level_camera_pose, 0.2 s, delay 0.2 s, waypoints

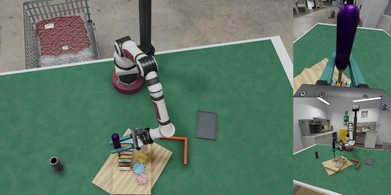R -153 1344 535, -92 35 -16, -17 0 99, 30. Camera 1504, -1 87 50, 100 1 0
R462836384408535484483500599030

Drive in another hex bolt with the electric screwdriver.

R462837384408535485484500599000
